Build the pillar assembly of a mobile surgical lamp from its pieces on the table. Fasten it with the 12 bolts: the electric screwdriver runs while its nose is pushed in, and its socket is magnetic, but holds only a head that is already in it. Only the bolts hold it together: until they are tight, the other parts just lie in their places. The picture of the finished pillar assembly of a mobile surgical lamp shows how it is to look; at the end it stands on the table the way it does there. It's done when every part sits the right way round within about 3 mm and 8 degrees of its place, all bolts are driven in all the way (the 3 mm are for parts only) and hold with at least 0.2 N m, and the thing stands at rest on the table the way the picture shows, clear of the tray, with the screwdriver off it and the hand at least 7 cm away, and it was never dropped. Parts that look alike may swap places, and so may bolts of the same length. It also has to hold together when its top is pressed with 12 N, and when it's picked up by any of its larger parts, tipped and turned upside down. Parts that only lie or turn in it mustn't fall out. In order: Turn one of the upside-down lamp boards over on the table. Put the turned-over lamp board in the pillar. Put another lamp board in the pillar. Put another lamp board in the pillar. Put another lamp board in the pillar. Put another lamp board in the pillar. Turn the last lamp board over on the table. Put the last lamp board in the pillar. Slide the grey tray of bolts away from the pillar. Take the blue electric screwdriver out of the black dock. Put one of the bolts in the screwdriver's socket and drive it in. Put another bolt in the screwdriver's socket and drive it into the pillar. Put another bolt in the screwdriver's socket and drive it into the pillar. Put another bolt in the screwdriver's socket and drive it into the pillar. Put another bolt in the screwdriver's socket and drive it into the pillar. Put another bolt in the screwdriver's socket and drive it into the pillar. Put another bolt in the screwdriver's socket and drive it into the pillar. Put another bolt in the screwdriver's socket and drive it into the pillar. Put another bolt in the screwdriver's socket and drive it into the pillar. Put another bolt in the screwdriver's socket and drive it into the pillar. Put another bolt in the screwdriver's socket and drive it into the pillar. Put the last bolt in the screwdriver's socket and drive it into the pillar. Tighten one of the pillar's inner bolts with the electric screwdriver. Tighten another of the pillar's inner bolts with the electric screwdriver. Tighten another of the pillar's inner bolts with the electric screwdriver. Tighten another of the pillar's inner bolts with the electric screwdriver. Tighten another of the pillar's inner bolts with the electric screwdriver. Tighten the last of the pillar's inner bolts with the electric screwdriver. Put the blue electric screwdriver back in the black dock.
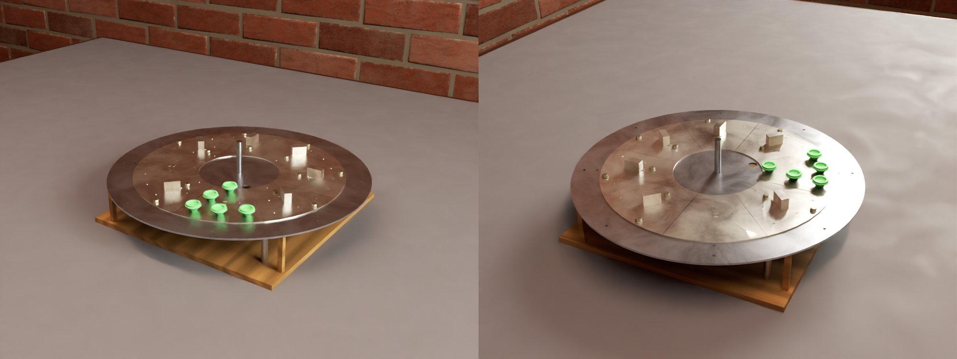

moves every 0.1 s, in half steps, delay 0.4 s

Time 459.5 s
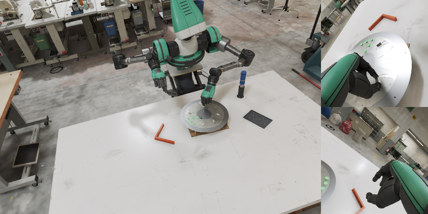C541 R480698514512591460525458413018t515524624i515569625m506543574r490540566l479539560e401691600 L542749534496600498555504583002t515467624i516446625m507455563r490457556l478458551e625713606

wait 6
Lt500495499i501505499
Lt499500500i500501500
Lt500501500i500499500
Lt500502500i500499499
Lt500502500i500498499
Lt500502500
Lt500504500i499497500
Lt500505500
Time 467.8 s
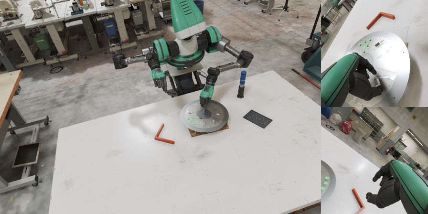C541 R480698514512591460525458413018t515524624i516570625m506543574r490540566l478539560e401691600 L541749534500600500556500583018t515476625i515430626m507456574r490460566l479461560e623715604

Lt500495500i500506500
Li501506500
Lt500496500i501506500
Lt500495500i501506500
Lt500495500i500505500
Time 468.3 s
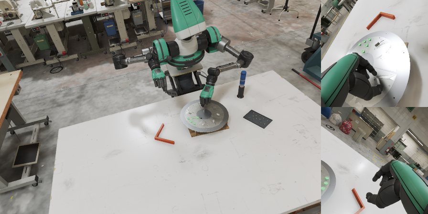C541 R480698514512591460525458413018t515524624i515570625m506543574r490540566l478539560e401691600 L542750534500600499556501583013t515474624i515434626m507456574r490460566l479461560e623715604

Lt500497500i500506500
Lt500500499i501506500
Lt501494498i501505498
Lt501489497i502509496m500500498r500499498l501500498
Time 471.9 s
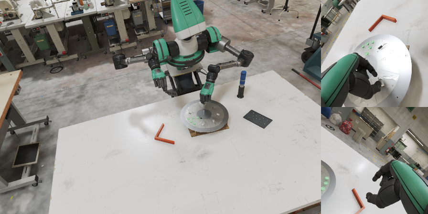C541 R480698514512591460525458413018t515524624i516570625m506543574r490540566l478539560e401691600 L542743534500600500556500583003t516465622i516438623m507456571r490460563l479461557e623713603

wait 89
L502512499500504500500e503498503
L504528499500510500500
L504534499500510500500
L503532500
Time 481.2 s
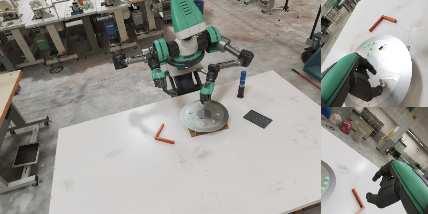C541 R480698514512591460525458413018t515524624i516570625m506543574r490540566l478539560e401691600 L542743534500600500556500583018t515476624i515430625m506456574r490460566l479461559e623712603

L500520500
hold
hold
hold
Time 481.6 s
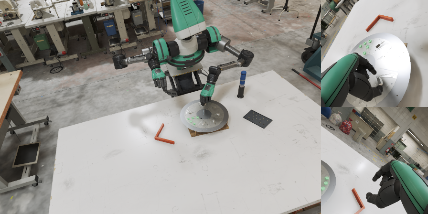C541 R480698514512591460525458413018t515524624i516570625m506543574r490540566l478539560e401691600 L542748534500600500560500580018t515476624i515430625m506456574r490460566l479461559e624713604

hold
Lt501500500
Lt501496500i500504500
hold
Li500504500
Lt500495500i500505500
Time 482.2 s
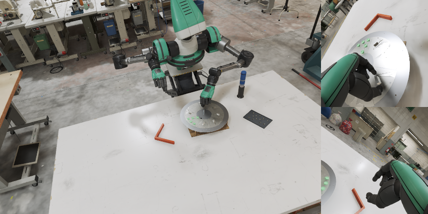C541 R480698514512591460525458413018t515524624i515570625m506543574r490540566l479539560e401691600 L542750534500600500560500580018t514476624i515430625m506456574r490460566l479461559e623714605

hold
Lt500495500i501506500
Lt500501500i501506500
Li501506500
Li501508500
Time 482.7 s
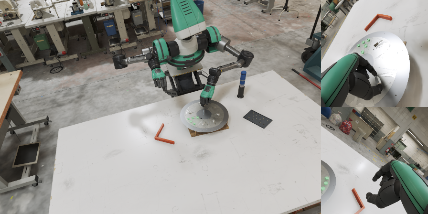C541 R480698514512591460525458413018t515524624i515570625m506543574r490540566l478539560e401691600 L542749534500600499560500580012t515472624i515434626m506456574r490460566l479461559e623714605

Lt500499500i501508500
Li501508499
Lt501497500
Lt501492498i501508497m500500499r500500499l500500499
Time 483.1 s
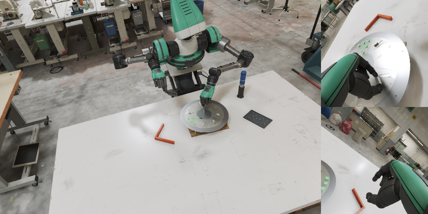C541 R480698514512591460525458413018t515524624i516570625m506543574r490540566l478539560e401691600 L542749534500600499560501580010t515473625i515439626m506456574r490460566l479461559e624714605

Lt501488497i502511496m500500497r500500497l500500497
Lt501487497i502513495
Lm500500497r500500497l501500497
Lm500500497r500500497
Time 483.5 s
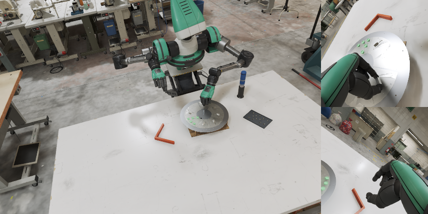C541 R480698514512591460525458413018t515524624i515570625m506543574r490540566l478539560e401691600 L542750534500600499560500580006t515472625i516445626m506456574r490460566l479461559e624714605

Lm500500497l500499498
Lm500500497r500500497l500500498
Lm500500497l500500498
Lm500500497r500499497l500499498
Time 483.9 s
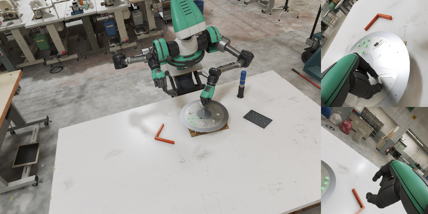C541 R480698514512591460525458413018t515524624i515570625m506543574r490540566l479539560e401691600 L542750534500600500560500580004t515470624i516445626m507456570r491460562l479461556e623714605

Lm500500497l500499498
Lm500500497
L500504500501498502500m500499498r499499499l500499499
L497504500501496502500r499499499
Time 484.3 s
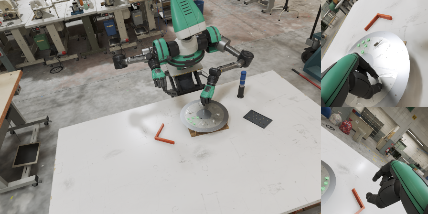C541 R480698514512591460525458413018t515524624i515570625m506543574r490540566l479539560e401691600 L542750534500600500560500580004t515470624i516445626m507456566r491460559l479460553e623714605

L497504500500494500500
L497506500500494500500r500499499
L496504498500496500500
L494504499500496500500i502511496r500499499
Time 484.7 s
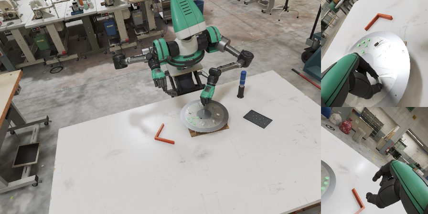C541 R480698514512591460525458413018t515524624i515570625m506543574r490540566l478539560e401691600 L542750534500600500559500581005t515470624i516446626m507455563r490459557l479458551e623714604

L496504501500498500500
hold
hold
Lt502487497
